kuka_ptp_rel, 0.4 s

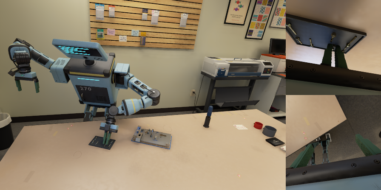R joints 9 128 36 117 125 -82 43, 415 -311 291, 0 0 -100, 0 -100 0, 110. L joints 100 57 -94 122 -144 63 69, 524 230 19, 57 -10 -82, 17 99 0, 9. Torso joints 361. Base. Camera 1389 478 731, -92 -3 -38, -7 100 7

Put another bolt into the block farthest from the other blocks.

L: PTP_REL {A1 0.51, A2 0.21, A3 0.35, A4 0.50, A5 0.78, A6 0.55, A7 -0.31}
L: GRIP(6.4)
